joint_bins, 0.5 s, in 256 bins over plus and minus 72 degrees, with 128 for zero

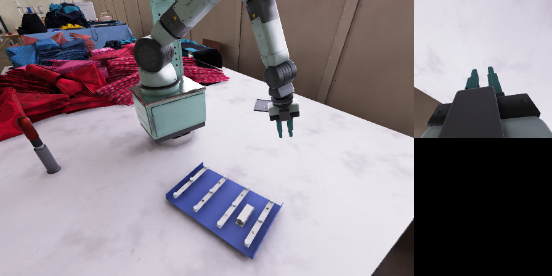R joints -44 44 -12 111 47 15 36, 407 268 125, 17 18 -97, -66 -71 -25, 24. Camera 772 -308 553, -69 44 -58, 56 83 -3

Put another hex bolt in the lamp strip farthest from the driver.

111 137 141 112 172 102 140 64
